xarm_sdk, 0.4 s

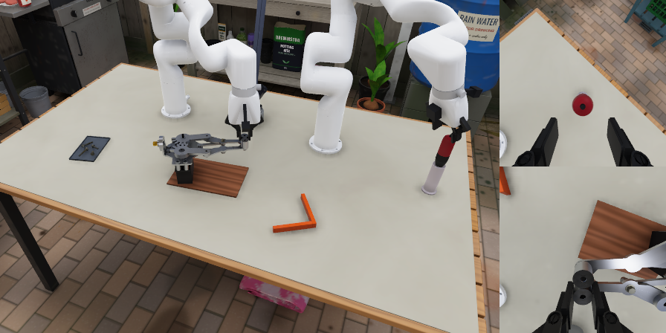R 312 96 159, 0 1 -100, 43 -90 -1, 24. L 207 690 254, -26 27 -93, 71 71 0, 65. Camera 1285 499 881, -72 -28 -64, -37 93 0
right.set_servo_cartesian([312.2, 95.7, 158.7, -179.7, -0.4, 25.2])
right.set_gripper_position(227)
left.set_servo_cartesian([206.6, 689.8, 254.4, 179.9, -22.0, 134.9])
left.set_gripper_position(621)

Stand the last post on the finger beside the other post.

right.set_servo_cartesian([312.3, 95.8, 158.7, -179.7, -0.4, 25.2])
right.set_gripper_position(334)
left.set_servo_cartesian([206.6, 689.9, 254.5, 179.9, -22.0, 134.9])
